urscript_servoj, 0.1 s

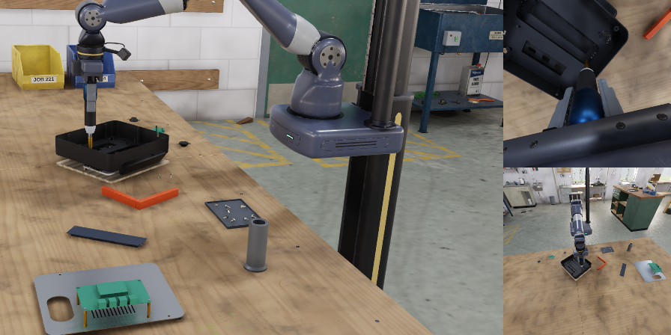R joints 3 62 42 0 75 -1, 691 -37 183, 1 0 -100, 5 100 0, 34. Torso joints 527. Base. Camera 1020 1720 664, -39 -86 -33, -92 39 8
servoj([0.0597, 1.0905, 0.7254, 0.0020, 1.3133, -0.0117])
rq_move(176)
set_torso([0.527])
set_base([0.000, 0.000, 0.0000])

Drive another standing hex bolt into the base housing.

servoj([0.0592, 1.0894, 0.7221, 0.0006, 1.3197, -0.0109])
rq_move(255)
